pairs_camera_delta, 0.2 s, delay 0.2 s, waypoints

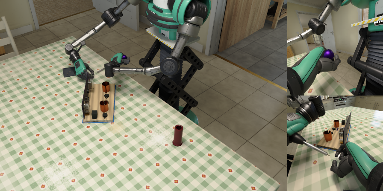R -302 -115 1788, 67 55 50, 6 63 -77, 4, tips 17 33 106, 18 61 108, 7 43 74, -10 40 66, -21 39 59. L -98 -199 1775, 48 20 85, 20 92 -33, 0, tips 36 -64 103, 20 -37 69, 6 -35 69, -9 -31 65, -21 -30 63. Base. Camera 1069, -1 -77 -63

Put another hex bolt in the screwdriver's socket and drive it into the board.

R: position x=+0 y=-8 z=-6 rotation rx=+0.0 ry=-0.1 rz=+0.2 grip=+1 thumb thumb_x=+0 thumb_y=+0 thumb_z=+0 index index_x=+0 index_y=+0 index_z=+1 middle middle_x=-1 middle_y=+0 middle_z=+0 ring ring_x=+0 ring_y=+0 ring_z=+0 little little_x=+0 little_y=+0 little_z=+0 | L: position x=-10 y=-49 z=-66 rotation rx=+3.8 ry=-1.6 rz=-8.6 thumb thumb_x=-1 thumb_y=-1 thumb_z=-1 index index_x=+1 index_y=-9 index_z=-14 middle middle_x=+0 middle_y=-8 middle_z=-12 ring ring_x=-2 ring_y=-9 ring_z=-13 little little_x=-1 little_y=-10 little_z=-14 | base forward=+0 left=+0 turn_left=+0.0
